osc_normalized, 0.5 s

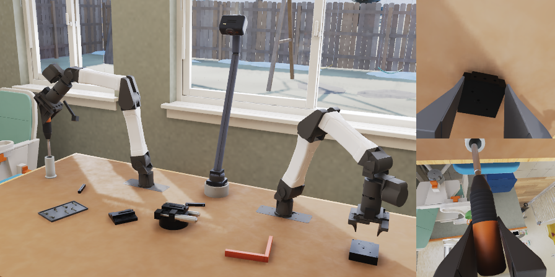R 170 -721 255, 17 -68 -72, 97 25 0, 36. L 183 600 62, -3 -2 -100, -5 100 -1, 62. Camera 1555 667 728, -87 -40 -28, -42 91 2

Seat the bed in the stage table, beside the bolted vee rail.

[0.000, 0.000, 0.000, 0.000, 0.000, 0.000, 0.31, -0.015, -0.016, 0.011, 0.011, -0.002, 0.161, -0.67]
